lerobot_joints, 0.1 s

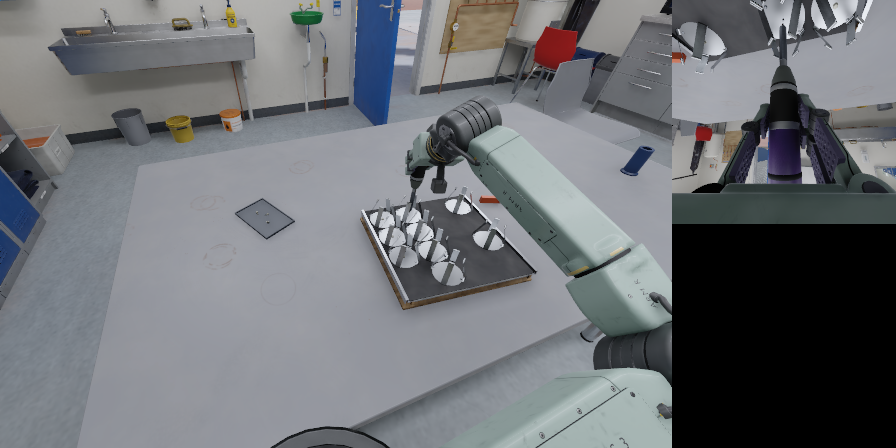R joints 77 90 -71 103 -107 67 -150, 836 -226 179, 72 -2 -69, 4 100 2, 32. Torso joints 562. Base. Camera 240 -4 538, 74 -3 -67, -4 -100 0
{"j1.pos": 77.1, "j2.pos": 90.1, "j3.pos": -70.8, "j4.pos": 103.0, "j5.pos": -107.0, "j6.pos": 67.5, "j7.pos": -149.6, "grip.pos": 27, "t1.pos": 561.9, "forward.pos": 0.0, "left.pos": 0.0, "turn_left.pos": 0.0}

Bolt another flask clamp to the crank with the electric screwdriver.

{"j1.pos": 77.2, "j2.pos": 90.1, "j3.pos": -70.8, "j4.pos": 103.3, "j5.pos": -107.0, "j6.pos": 67.5, "j7.pos": -149.5, "grip.pos": 17, "t1.pos": 562.0, "forward.pos": 0.0, "left.pos": -0.1, "turn_left.pos": 0.0}
